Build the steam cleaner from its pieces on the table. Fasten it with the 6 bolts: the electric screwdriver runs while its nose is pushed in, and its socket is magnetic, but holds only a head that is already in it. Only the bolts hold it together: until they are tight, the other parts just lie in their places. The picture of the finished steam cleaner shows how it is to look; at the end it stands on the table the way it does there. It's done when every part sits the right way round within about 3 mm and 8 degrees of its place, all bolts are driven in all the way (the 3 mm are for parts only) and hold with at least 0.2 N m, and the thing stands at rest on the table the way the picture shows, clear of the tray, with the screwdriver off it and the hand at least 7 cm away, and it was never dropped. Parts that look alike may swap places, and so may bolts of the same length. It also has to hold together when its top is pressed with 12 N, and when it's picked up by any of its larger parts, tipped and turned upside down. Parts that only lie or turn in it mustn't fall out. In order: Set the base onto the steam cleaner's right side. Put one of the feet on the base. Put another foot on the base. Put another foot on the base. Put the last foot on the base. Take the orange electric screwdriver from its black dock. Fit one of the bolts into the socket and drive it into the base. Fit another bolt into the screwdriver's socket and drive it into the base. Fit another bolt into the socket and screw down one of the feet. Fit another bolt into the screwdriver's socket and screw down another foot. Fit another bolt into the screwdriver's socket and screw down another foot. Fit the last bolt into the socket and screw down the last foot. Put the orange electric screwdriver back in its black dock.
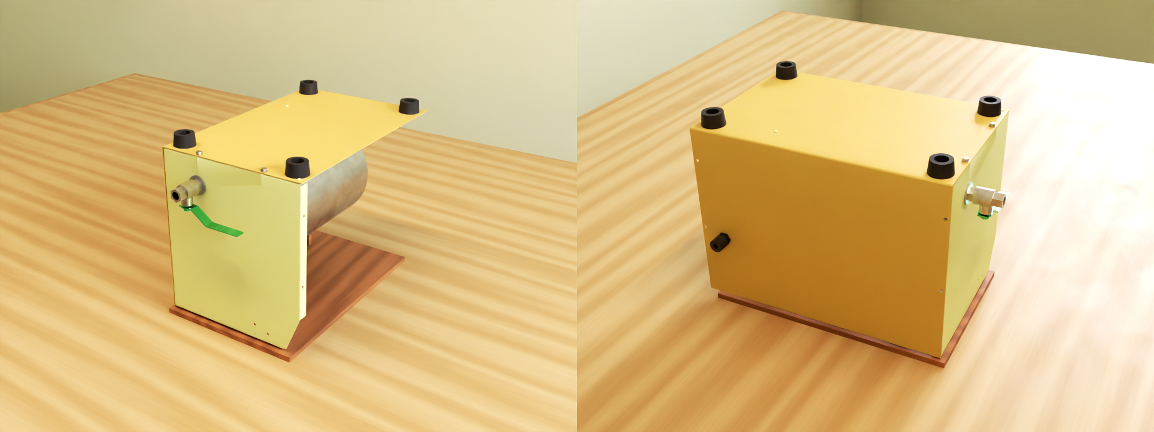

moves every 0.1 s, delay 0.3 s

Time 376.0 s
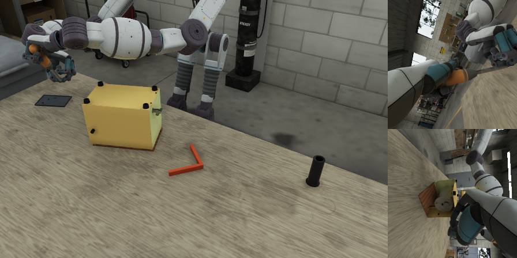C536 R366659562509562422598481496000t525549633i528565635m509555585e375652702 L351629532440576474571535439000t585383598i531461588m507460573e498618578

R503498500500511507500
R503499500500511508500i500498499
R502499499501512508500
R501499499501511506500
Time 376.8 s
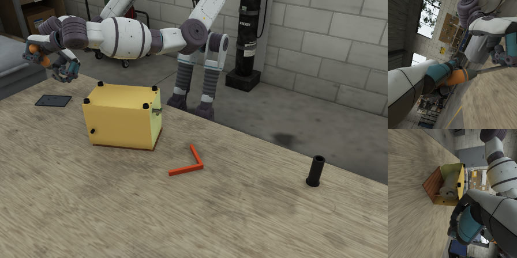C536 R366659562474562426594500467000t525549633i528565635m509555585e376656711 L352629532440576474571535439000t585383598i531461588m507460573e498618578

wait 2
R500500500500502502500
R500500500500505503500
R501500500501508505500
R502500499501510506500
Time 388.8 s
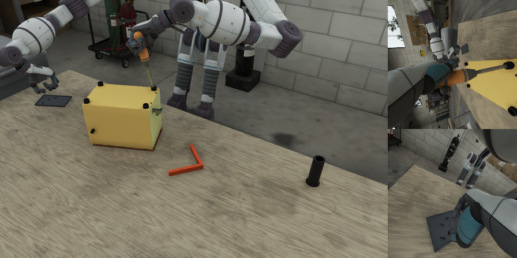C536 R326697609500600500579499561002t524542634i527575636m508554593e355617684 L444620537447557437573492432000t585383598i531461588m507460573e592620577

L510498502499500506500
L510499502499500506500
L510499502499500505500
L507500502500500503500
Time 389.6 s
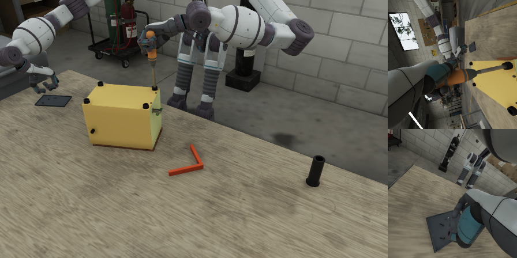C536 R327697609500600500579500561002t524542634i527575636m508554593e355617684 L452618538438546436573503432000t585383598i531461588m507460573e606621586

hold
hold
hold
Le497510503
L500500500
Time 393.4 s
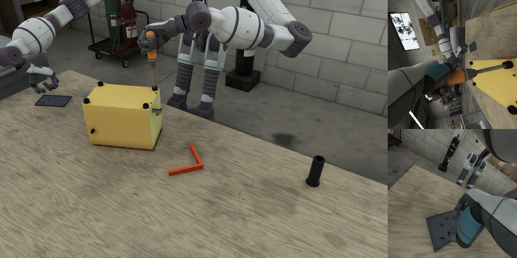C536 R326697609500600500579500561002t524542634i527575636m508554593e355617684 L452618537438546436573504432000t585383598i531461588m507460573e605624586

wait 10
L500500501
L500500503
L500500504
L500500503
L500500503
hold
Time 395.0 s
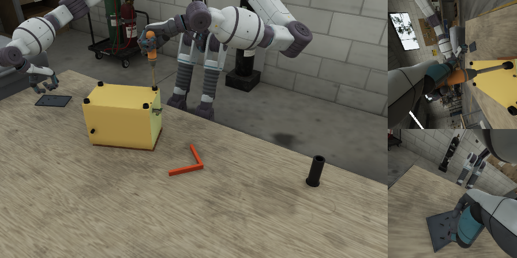C536 R326697609500600500579500561002t524542634i527575636m508554593e354617684 L452618538438546436573503432000t585383598i531461588m507460573e605624586

hold
hold
hold
L500500501
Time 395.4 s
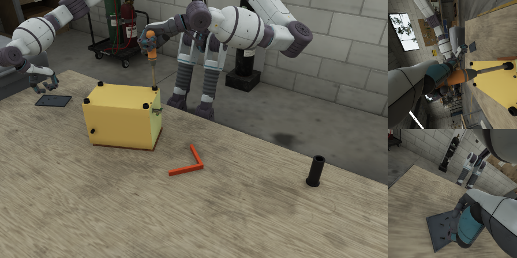C536 R326697609500600500579500561002t524542634i527575636m508554593e355617684 L452618539438546436573503432000t585383598i531461588m507460573e605624587

hold
hold
hold
hold
hold
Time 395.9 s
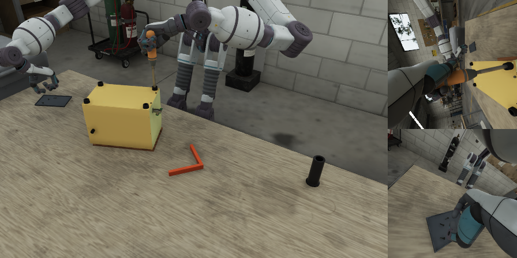C536 R326697609500600500579499561002t524542634i527575636m508554593e355617684 L452618539438546436573503432000t585383598i531461588m507460573e605624587

hold
hold
L500499500
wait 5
L500500501
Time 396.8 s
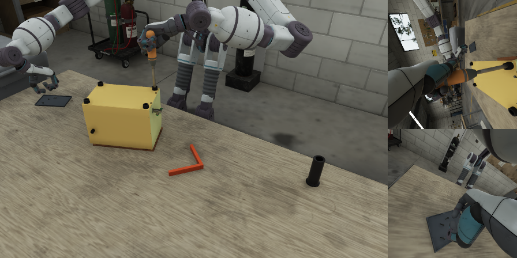C536 R326697609500600500579499561002t524542634i527575636m508554593e354617684 L452618539438546436573503432000t585383598i531461588m507460573e605624586

L500502500
L500504498
L499506497
L499505497
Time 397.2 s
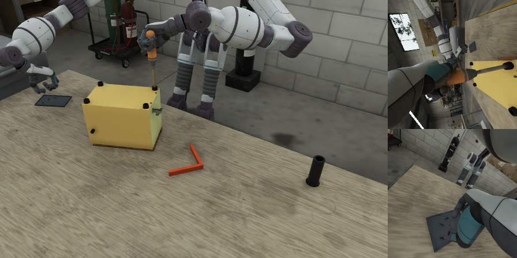C536 R326697609500600500579500561002t524542634i527575636m508554593e354617684 L452618539438545436573503432000t585383598i531461588m507460573e605624587

L499503498
hold
L499503499
hold
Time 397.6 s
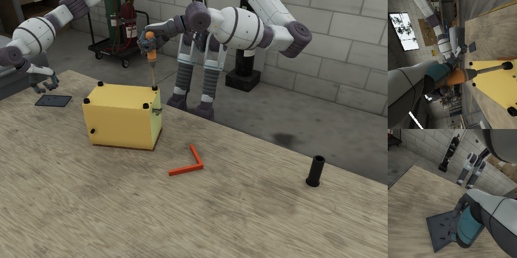C536 R326697609500600500579500561002t524542634i527575636m508554593e355617684 L451619538438546436573503432000t585383598i531461588m507460573e604624586

L499503499
hold
L500503499
L500503499
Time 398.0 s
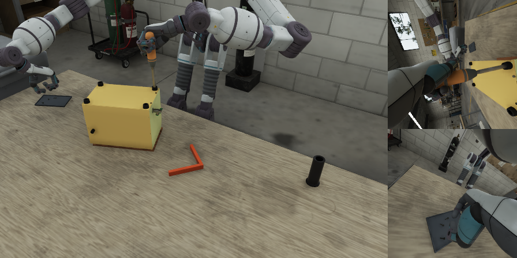C536 R326697609500600500579500561002t524542634i527575636m508554593e355617684 L451619538439547436573503432000t585383598i531461588m507460573e604624586

hold
hold
Le500506504
L500503499
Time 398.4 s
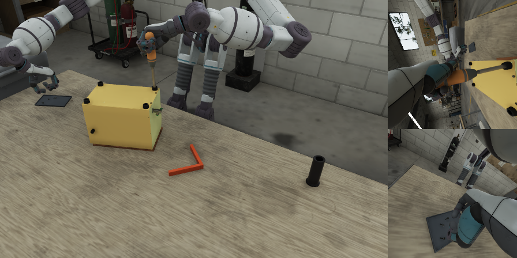C536 R326697609500600500579500561002t524542634i527575636m508554593e355617684 L451619538439547437573503432000t585383598i531461587m507460573e604624586

L500504499
hold
hold
L500504499
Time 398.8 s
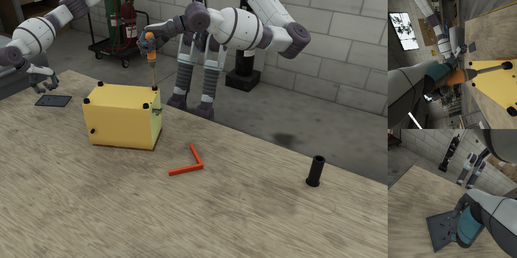C536 R326697609500600500579500561002t524542634i527575636m508554593e355617684 L451619538439547437573503432000t585383598i531461587m507460573e603625586

hold
L499504500
L499505500
hold
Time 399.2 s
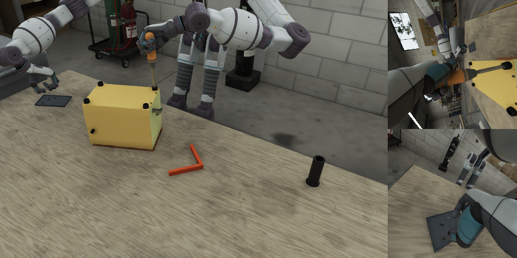C536 R326697609500600500579500561002t524542634i527575636m508554593e355617684 L451619538439547437573503432000t585383598i531461587m507460573e603625586

L500504499
hold
L500504499
L500505499
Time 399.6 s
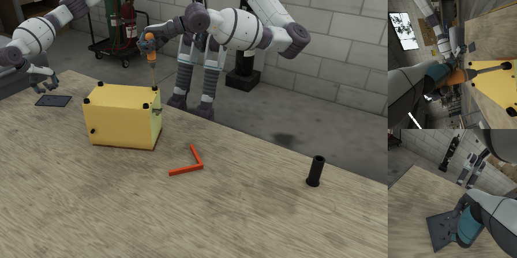C536 R326697609500600500579500561002t524542634i527575636m508554593e355617684 L451620538439547437573503432000t585383598i531461587m507460573e603625587

hold
hold
R498506501
R495513503500501500500
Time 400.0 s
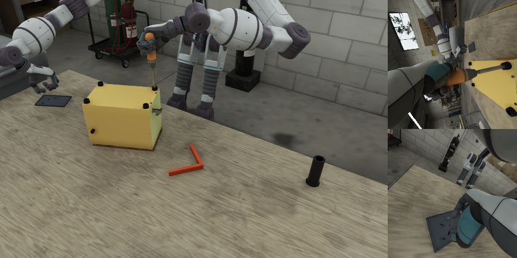C536 R326697609500600500579500561002t524542634i527575636m508554593e355617684 L451620538439547437573503432000t585383598i531461587m507460573e603625587

R493521505500502500500
R492525505500502500500 L499505499
R495523503500502501500
R498517501
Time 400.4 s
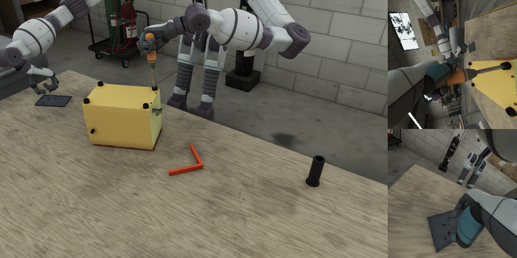C536 R326700610501600500580499560002t524542634i527575636m508554593e355618683 L451620538439547437573503432000t585383598i531461587m507460573e603625587

R499510500
R500506500 L500504500
R500504499
Ri499501501 L499505499
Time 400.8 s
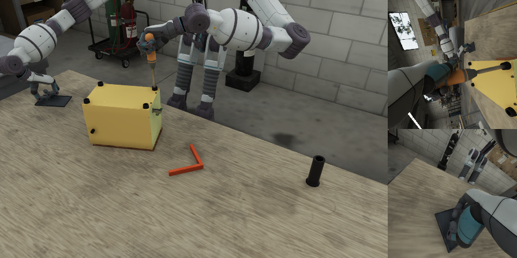C536 R323709612500600500581500558002t524542634i527575636m508554593e358621681 L451620538439547437573503432000t585383598i531461587m507460573e603625587

hold
L499505499
hold
hold
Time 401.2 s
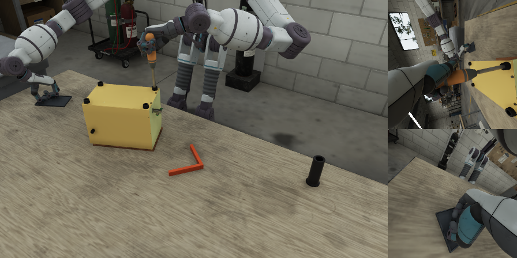C536 R323710612500600500582500558002t524542633i527574635m508554593e359621680 L451620538439547436573503432000t585383598i531461587m507460573e603625587

hold
Rt500499500i499502502
hold
hold
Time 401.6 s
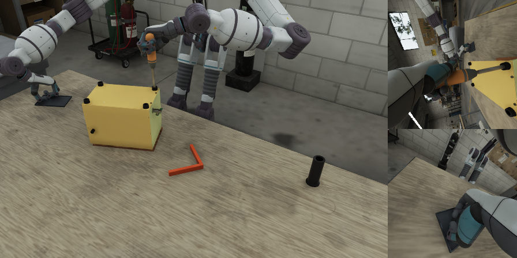C536 R323710612500600500581500558002t524542633i527574634m508554593e358621680 L451620538439547436573503432000t585382598i531461587m507460573e603626587

hold
R500503499
Rt500503500i500498501
Rt500505500i500496501
Rt500505500
Rt500504500i500496501
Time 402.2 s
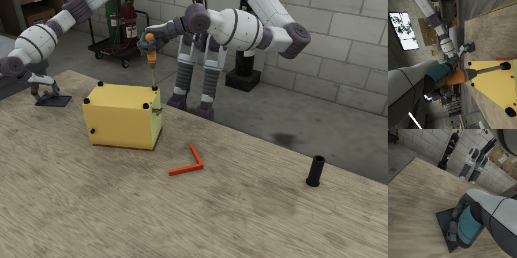C536 R323710612500600500581500558002t524541633i527574635m508554593e358621680 L451620538439547436573503432000t585382598i531461587m507460573e603626587

Rt500503500i500496501
Rt500503500i500496501
R500503499t500504500i500497501
Rt500500499i500500501 L499505499
